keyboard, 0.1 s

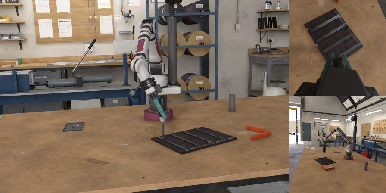R 76 323 1308, 43 90 -6, -12 0 -99, 27. Camera 447, -1 18 98, 100 3 0

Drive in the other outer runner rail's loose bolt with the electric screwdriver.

> f1 x27
